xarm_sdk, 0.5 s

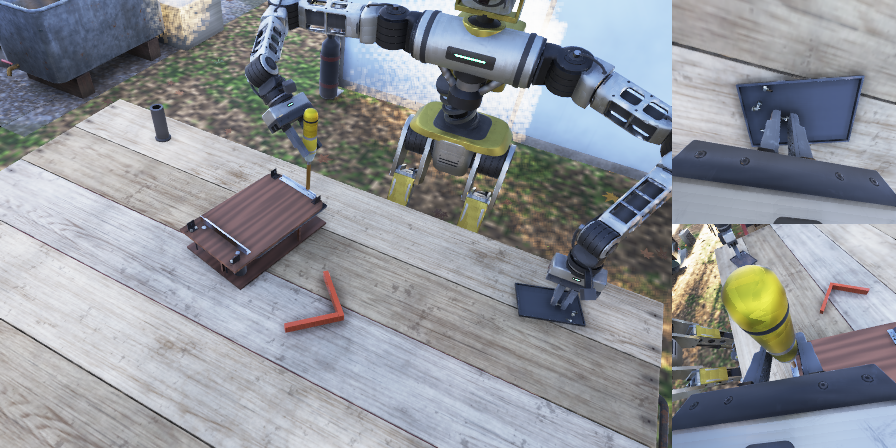R 414 -265 224, 20 74 -65, 97 -26 0, 33. L 394 386 17, 0 0 -100, 0 -100 0, 12. Base. Camera 1273 182 921, -66 -28 -70, -44 90 6
right.set_servo_cartesian([414.3, -265.3, 224.4, -179.8, -49.8, 74.7])
right.set_gripper_position(256)
left.set_servo_cartesian([394.5, 386.1, 16.7, 179.9, 0.1, 0.1])
left.set_gripper_position(91)
base.move(0.0, 0.0, 0.0)

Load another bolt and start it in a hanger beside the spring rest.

right.set_servo_cartesian([414.1, -265.4, 225.3, -179.9, -49.9, 74.7])
right.set_gripper_position(183)
left.set_servo_cartesian([399.3, 374.8, 16.6, 179.9, 0.1, 0.1])
left.set_gripper_position(72)
